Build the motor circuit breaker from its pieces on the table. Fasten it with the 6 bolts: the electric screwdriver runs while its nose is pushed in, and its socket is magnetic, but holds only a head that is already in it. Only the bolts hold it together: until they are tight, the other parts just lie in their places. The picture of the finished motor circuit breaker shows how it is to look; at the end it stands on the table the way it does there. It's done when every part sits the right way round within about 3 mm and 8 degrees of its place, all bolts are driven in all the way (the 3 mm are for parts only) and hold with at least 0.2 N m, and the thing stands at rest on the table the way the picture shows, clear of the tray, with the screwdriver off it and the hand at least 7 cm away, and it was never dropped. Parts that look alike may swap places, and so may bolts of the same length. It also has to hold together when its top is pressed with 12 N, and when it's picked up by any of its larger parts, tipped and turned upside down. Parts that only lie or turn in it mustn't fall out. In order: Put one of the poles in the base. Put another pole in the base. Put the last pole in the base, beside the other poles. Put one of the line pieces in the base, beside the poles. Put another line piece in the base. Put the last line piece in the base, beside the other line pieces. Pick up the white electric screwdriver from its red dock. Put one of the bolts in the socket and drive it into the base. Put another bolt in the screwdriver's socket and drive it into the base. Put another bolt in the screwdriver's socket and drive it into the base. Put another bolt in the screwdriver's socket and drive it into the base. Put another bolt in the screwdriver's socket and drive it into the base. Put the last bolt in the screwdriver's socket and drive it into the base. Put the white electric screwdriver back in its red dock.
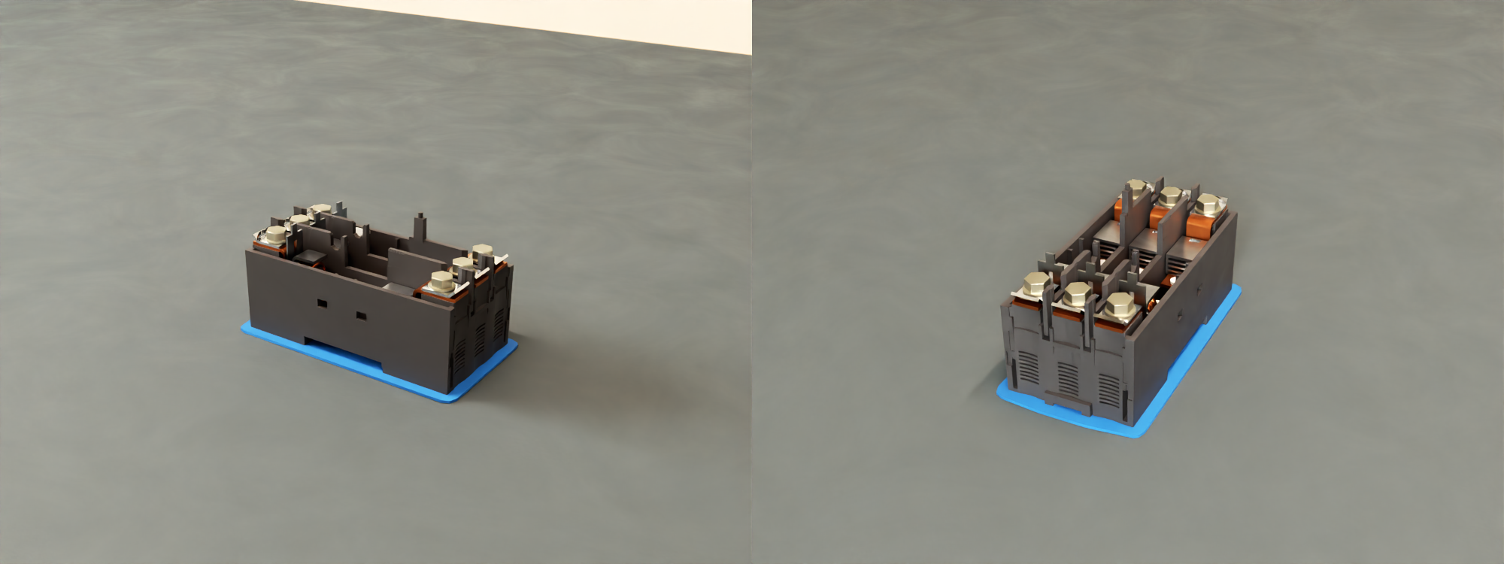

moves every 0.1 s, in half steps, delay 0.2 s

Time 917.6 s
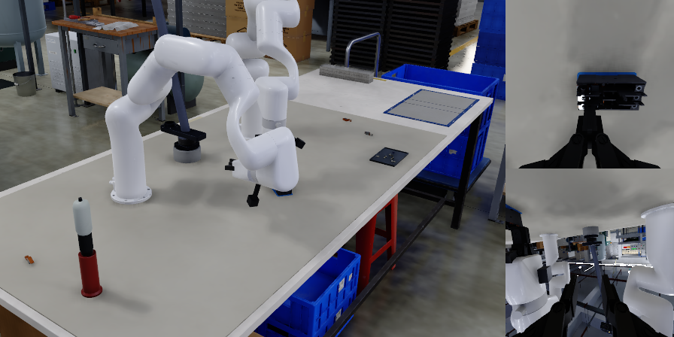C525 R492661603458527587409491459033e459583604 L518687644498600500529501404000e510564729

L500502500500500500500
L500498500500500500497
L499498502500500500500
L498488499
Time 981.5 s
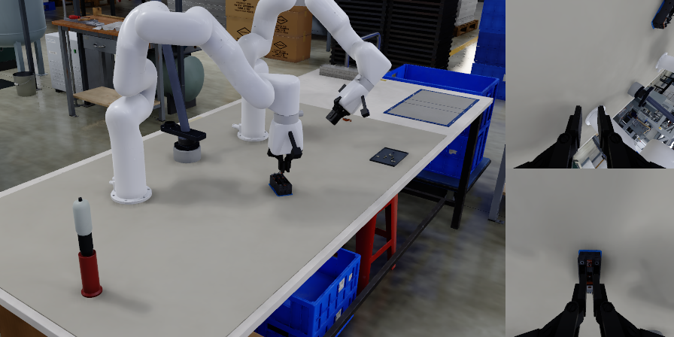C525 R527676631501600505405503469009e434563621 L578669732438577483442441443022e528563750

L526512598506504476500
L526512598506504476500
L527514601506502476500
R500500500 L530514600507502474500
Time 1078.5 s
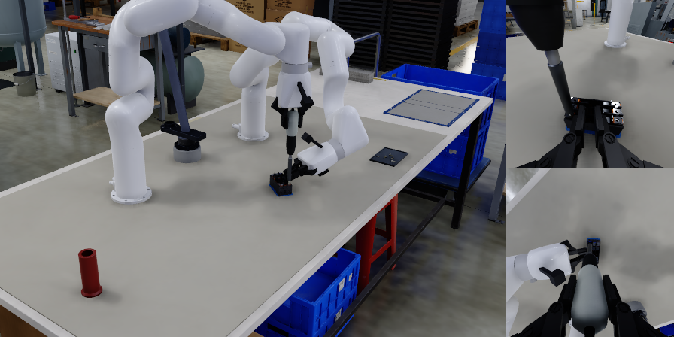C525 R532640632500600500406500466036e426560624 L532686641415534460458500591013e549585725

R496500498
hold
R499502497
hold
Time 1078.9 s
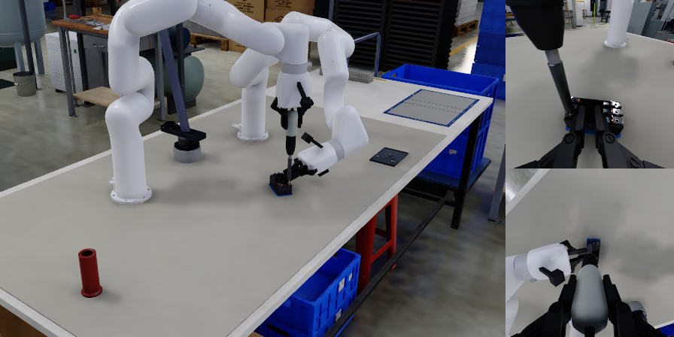C525 R531640632500600501406501466036e426560624 L532686641415534460458500591013e549585725

R502496501
R503496504
hold
R501500503
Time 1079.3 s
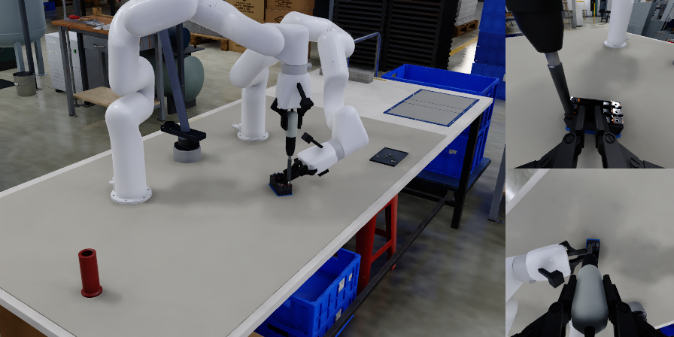C525 R531641632500600500406500466036e426560624 L532686641415534460458500591013e549585725

R502500501
R500502500
R500502500
R500502500
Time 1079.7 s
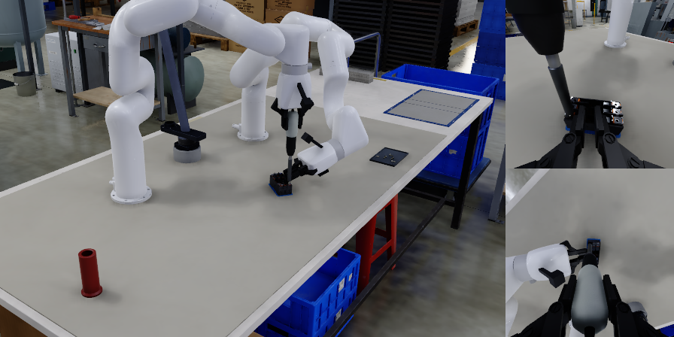C525 R532641632500600500406500466036e426560624 L532686641415534460458500591013e549585725

R501502498
R500504500
R500504500
hold
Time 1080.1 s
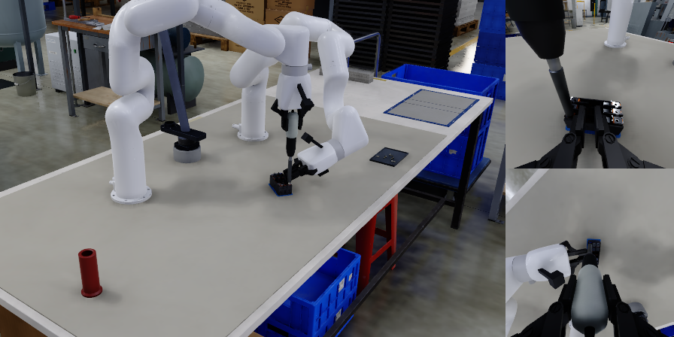C525 R532642632500600500406501466036e426560624 L532686641415534460458500591013e549585725

hold
hold
hold
R500506500
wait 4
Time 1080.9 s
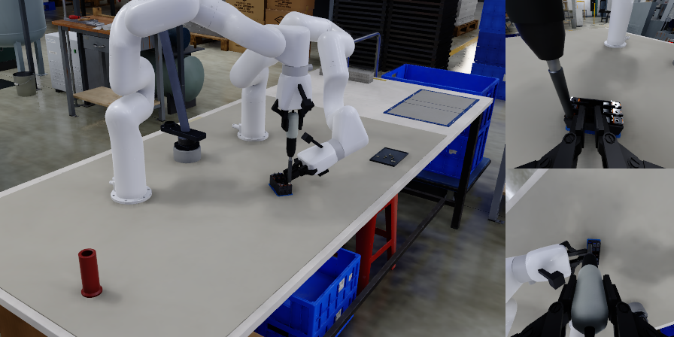C525 R532642632500600500406500466036e427561623 L532686641415534460458500591013e549585725

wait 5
R497506501
R497508501
R498510499
R500510500
R500510500
R498512499
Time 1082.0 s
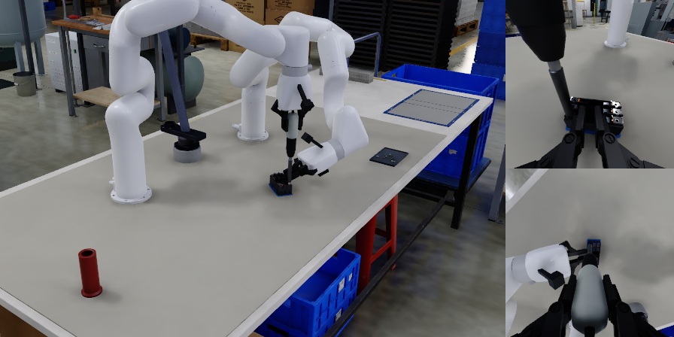C525 R532642632500600500406500466036e427560623 L532686641415534460458500591013e549585725

hold
hold
R498512499
R496514500
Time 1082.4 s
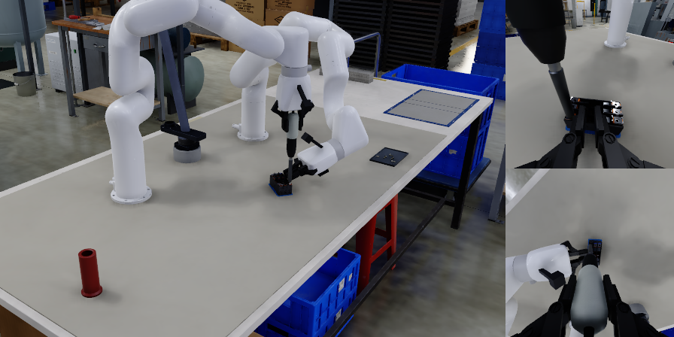C525 R532642632501600501406502465036e426560624 L532686641415534460458500591013e549585725

hold
hold
R496514498
hold
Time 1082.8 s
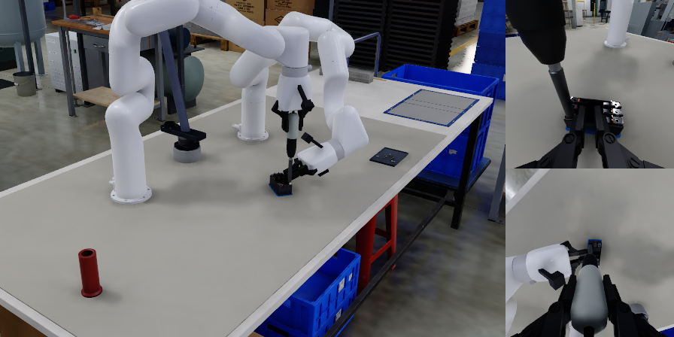C525 R532642632501600500406501465036e426560623 L532686641415534460458500591013e549585725

hold
R496514500
hold
R496518500
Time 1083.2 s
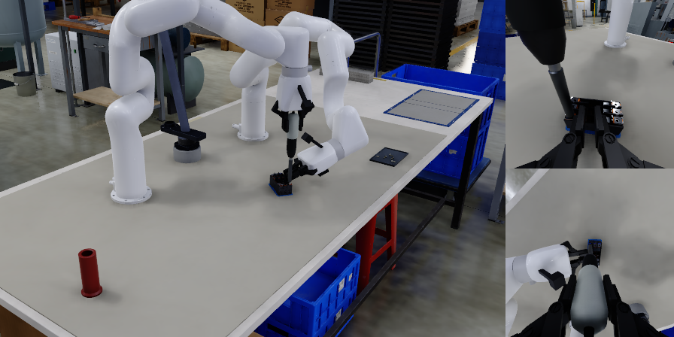C525 R532643632501600501406501465036e426560623 L532686641415534460458500591013e549585725

R496514500
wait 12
R496516498
hold
hold
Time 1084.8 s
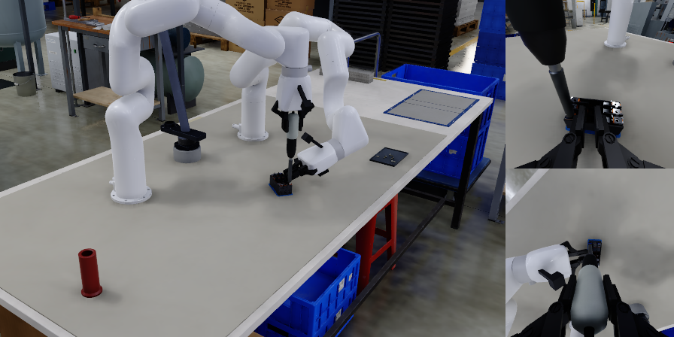C525 R532643632501600500406501466036e427560623 L532686641415534460458500591013e549585725

R496514500
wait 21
R498514499
R498512499
R498510499
R498508499
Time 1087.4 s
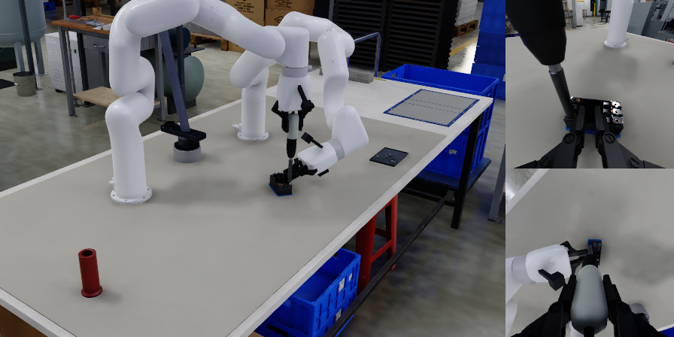C525 R532643632501600500406501466036e427561623 L532686641415534460458500591013e549585725

R500504500
R500504500
R500504500
hold
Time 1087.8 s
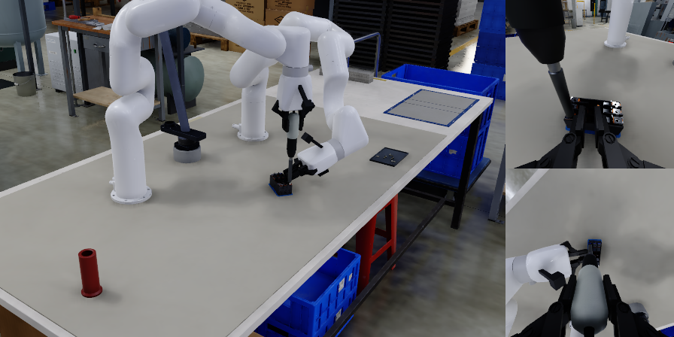C525 R532642632500600500406501466036e427561623 L532686641415534460458500591013e549585725

R500504500
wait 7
R500508500
R499510502
R497512501
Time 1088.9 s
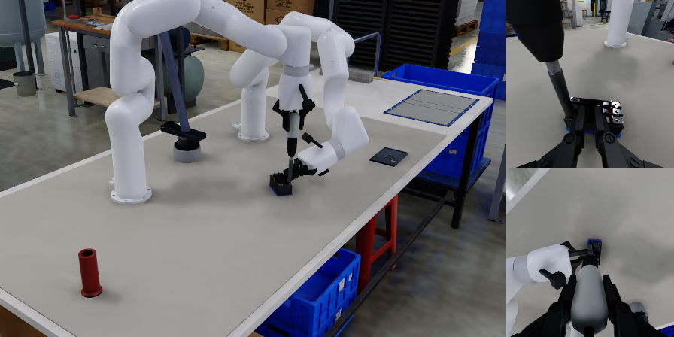C525 R533642632500600500406500466036e427561623 L532686641415534460458500591013e549585725

hold
R498512499
R498512499
hold
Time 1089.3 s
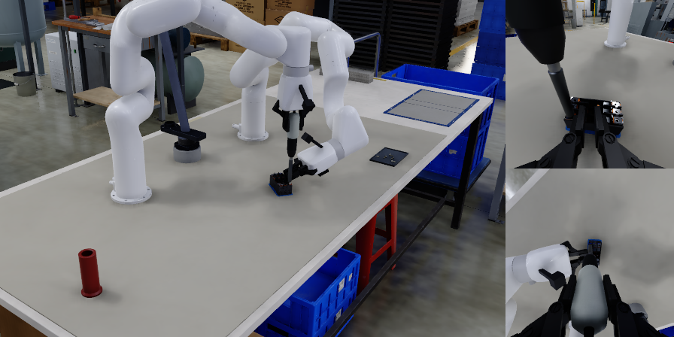C525 R533642632500600500406500465037e428561623 L532686641415534460458500591013e549585725

R498512499
hold
hold
R498512499
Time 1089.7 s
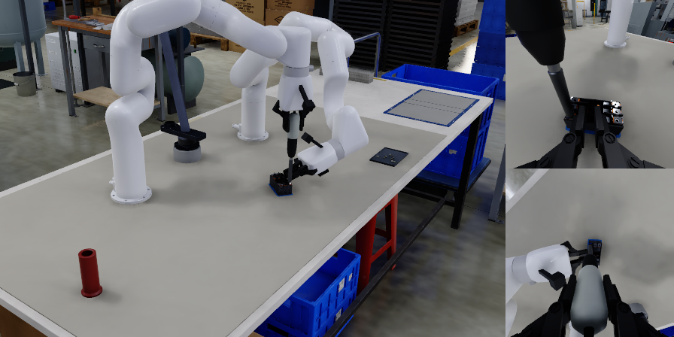C525 R533643632500600500406500465037e428561623 L532686641415534460458500591013e549585725

hold
R498514499
hold
hold
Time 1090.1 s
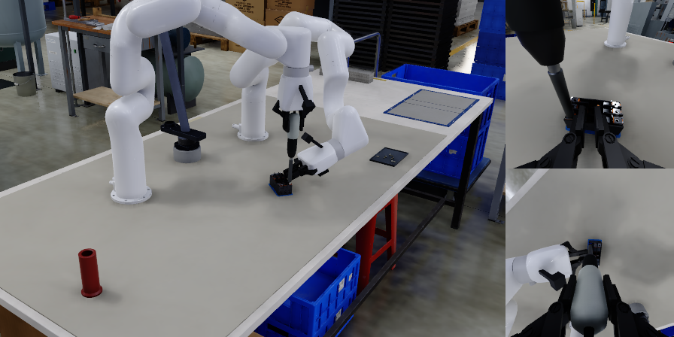C525 R533643632500600500406500466037e428561623 L532686641415534460458500591013e549585725

hold
hold
hold
hold
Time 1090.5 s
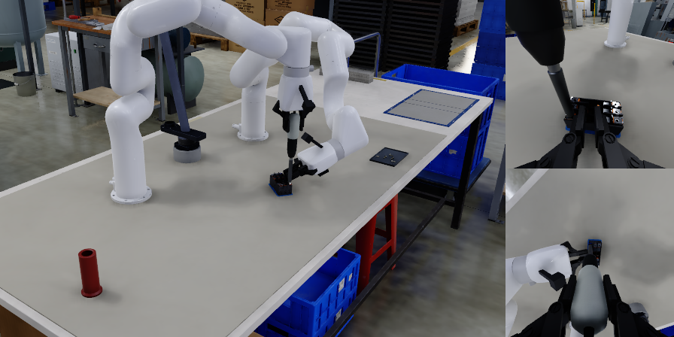C525 R533643632500600500406500466037e428561623 L532686641415534460458500591013e549585725

hold
R497512501
hold
R497514501
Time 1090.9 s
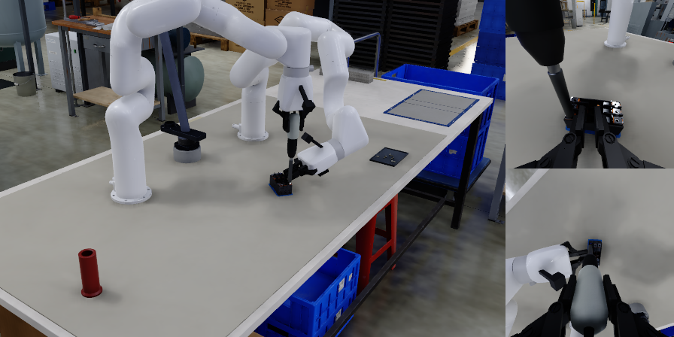C525 R533643632500600500406500466037e428561623 L532686641415534460458500591013e549585725

R498514499
R498512499
R497512501
hold
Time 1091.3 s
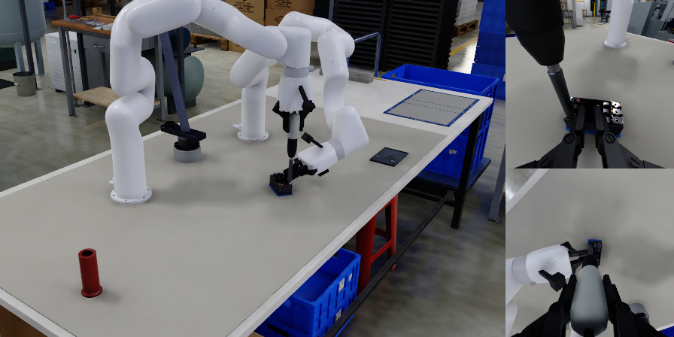C525 R533643632500600500406500466036e428561623 L532686641415534460458500591013e549585725

R497512501
hold
R498512499
hold
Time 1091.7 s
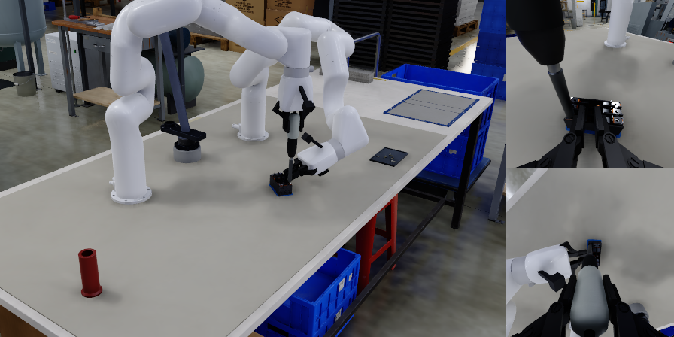C525 R533643632500600500406500466035e428561623 L532686641415534460458500591013e549585725

hold
hold
R497514501
hold
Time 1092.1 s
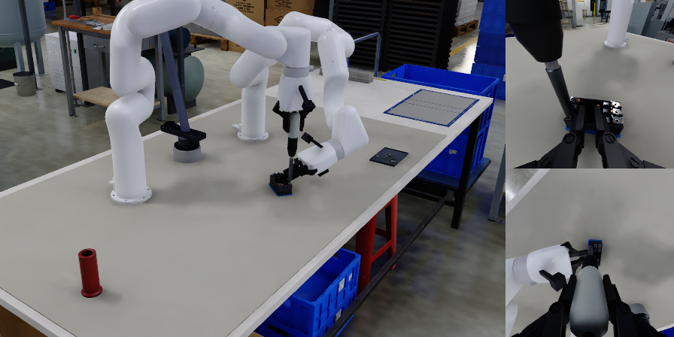C525 R533643632501600500406501466036e428561623 L532686641415534460458500591013e549585725

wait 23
R497512501
R497510501
R500506500
R500504500
R498506499
R498504499
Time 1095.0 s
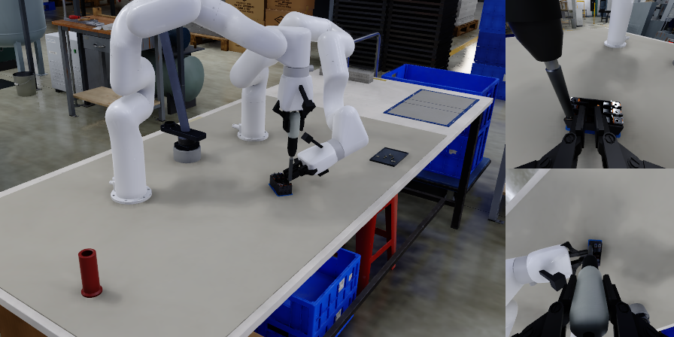C525 R533642632500600500406500466036e428561623 L532686641415534460458500591013e549585725

hold
hold
hold
hold
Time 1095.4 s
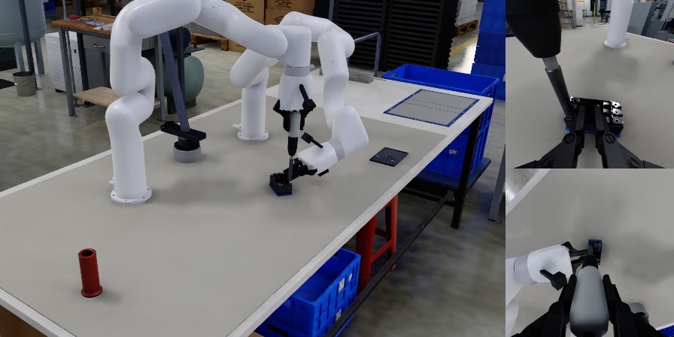C525 R533642632500600500406500466036e428561623 L532686641415534460458500591013e549585725

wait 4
R500508500
R500510500
R500512500
hold
R497510501
R497512501
